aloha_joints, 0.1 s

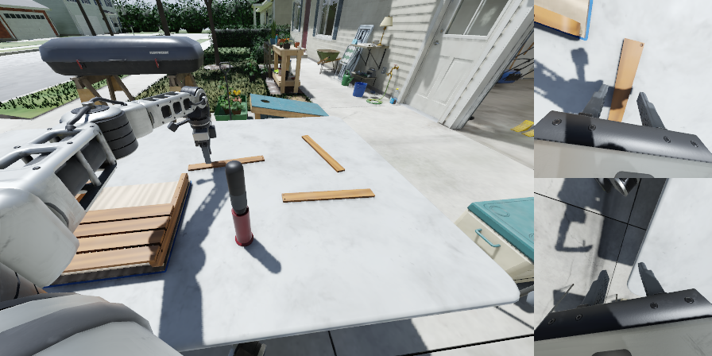R joints 79 77 -69 125 -86 100 -102, 340 -311 127, 0 0 -100, 50 87 0, 52. L joints 85 46 -90 39 -90 86 120, 555 472 47, 0 0 -100, 80 60 0, 52. Torso joints 301. Base. Head 24 40. Camera 118 34 424, 70 31 -64, 41 -91 0
[1.492, 0.796, -1.564, 0.687, -1.567, 1.497, 2.103, 0.47, 1.385, 1.343, -1.210, 2.181, -1.495, 1.742, -1.779, 0.47, 0.301, 0.000, 0.000, 0.000, 0.419, 0.699]

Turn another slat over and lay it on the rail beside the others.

[1.464, 0.788, -1.564, 0.678, -1.568, 1.467, 2.109, 0.47, 1.384, 1.344, -1.210, 2.182, -1.495, 1.741, -1.780, 0.47, 0.301, 0.000, 0.000, 0.000, 0.419, 0.699]
